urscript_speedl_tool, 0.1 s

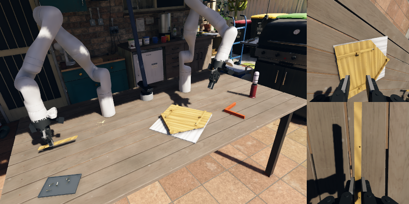R -568 569 733, 2 100 -1, 42 -2 -91, 9. L 319 437 1018, -38 86 -34, -50 -50 -71, 28. Camera 641, -3 46 89, 100 7 0

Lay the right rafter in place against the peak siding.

speedl(in_tool([0.183, 0.079, -0.061, -0.17, 0.10, -0.14]), a=5) # right
rq_move(254) # right
speedl(in_tool([-0.037, 0.205, 0.095, -0.28, -0.41, 0.49]), a=5) # left
rq_move(171) # left
